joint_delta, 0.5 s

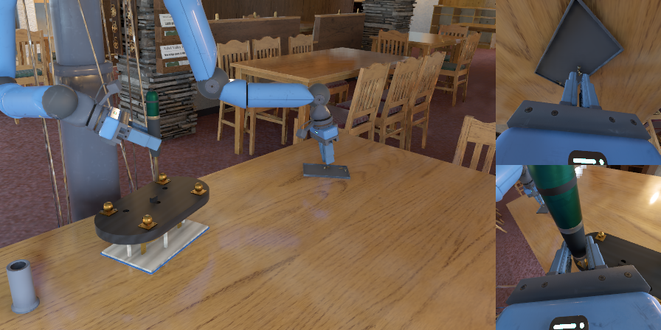R joints -15 -26 127 52 -61 121, 350 17 211, 38 82 -44, 91 -42 0, 30. L joints 54 12 79 -7 -77 24, 344 626 38, 7 27 -96, -98 22 -1, 11. Torso joints 724. Base. Camera 1291 -403 573, -74 55 -38, 58 81 3

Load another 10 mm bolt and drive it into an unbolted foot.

R497501492494504498470 L498500460484554531489 B500500500
